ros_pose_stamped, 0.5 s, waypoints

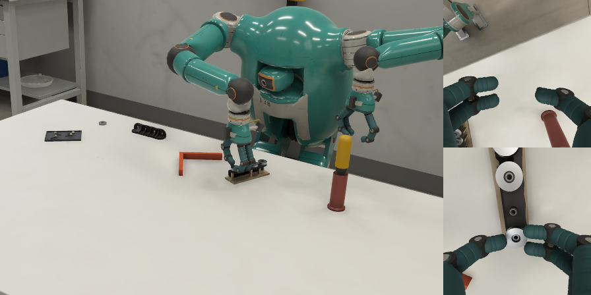R 542 29 41, -5 -2 -100, 51 86 -5, 18, tips 0 -20 130, 12 15 131, -12 15 131. L 353 317 129, 0 0 -100, 49 87 0, 41, tips 0 29 129, 12 -29 131, -12 -28 131. Base. Camera 2035 654 772, -84 -38 -38, -43 90 5
right_pose: {position: {x: 0.5422, y: 0.0291, z: 0.0412}, orientation: {x: -0.266, y: -0.964, z: 0.018, w: 0.023}}
right_gripper: {position: 0.0184}
right_thumb: {thumb_x: 0.0000, thumb_y: -0.0204, thumb_z: 0.1299}
right_index: {index_x: 0.0115, index_y: 0.0150, index_z: 0.1307}
right_middle: {middle_x: -0.0115, middle_y: 0.0154, middle_z: 0.1309}
left_pose: {position: {x: 0.3534, y: 0.3175, z: 0.1287}, orientation: {x: -0.251, y: -0.968, z: -0.002, w: 0.000}}
left_gripper: {position: 0.0409}
left_thumb: {thumb_x: 0.0000, thumb_y: 0.0294, thumb_z: 0.1293}
left_index: {index_x: 0.0115, index_y: -0.0290, index_z: 0.1309}
left_middle: {middle_x: -0.0115, middle_y: -0.0282, middle_z: 0.1305}
base: {forward: 0.0000, left: 0.0000, turn_left: 0.000}

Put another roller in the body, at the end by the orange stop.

right_pose: {position: {x: 0.5422, y: 0.0291, z: 0.0372}, orientation: {x: -0.265, y: -0.964, z: 0.023, w: 0.024}}
right_thumb: {thumb_x: 0.0000, thumb_y: -0.0205, thumb_z: 0.1290}
right_index: {index_x: 0.0115, index_y: 0.0141, index_z: 0.1305}
right_middle: {middle_x: -0.0115, middle_y: 0.0144, middle_z: 0.1307}
left_pose: {position: {x: 0.3533, y: 0.3176, z: 0.1287}, orientation: {x: -0.251, y: -0.968, z: -0.002, w: 0.000}}
left_gripper: {position: 0.0412}
left_thumb: {thumb_x: 0.0000, thumb_y: 0.0302, thumb_z: 0.1302}
left_index: {index_x: 0.0115, index_y: -0.0291, index_z: 0.1308}
left_middle: {middle_x: -0.0115, middle_y: -0.0283, middle_z: 0.1304}
